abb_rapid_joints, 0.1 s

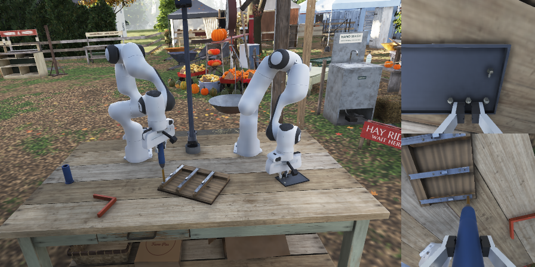R joints 16 -13 15 149 5 44 -28, 426 -144 232, 0 0 -100, 82 -58 0, 32. L joints -74 27 36 153 -74 16 -129, 390 491 16, 0 0 -100, 30 -95 0, 9. Camera 1645 69 798, -93 -1 -38, 1 100 -5
T_ROB_R: MoveAbsJ [15.7,-12.7,15.1,148.7,4.6,43.8,-27.5], vmax, fine, tool0;
T_ROB_R: g_MoveTo 32.2;
T_ROB_L: MoveAbsJ [-74.0,27.1,36.4,153.1,-74.5,16.1,-129.4], vmax, fine, tool0;
T_ROB_L: g_MoveTo 9.3;

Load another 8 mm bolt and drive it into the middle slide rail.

T_ROB_R: MoveAbsJ [15.7,-12.3,15.1,149.0,4.6,43.0,-27.5], vmax, fine, tool0;
T_ROB_R: g_MoveTo 0.0;
T_ROB_L: g_MoveTo 0.3;
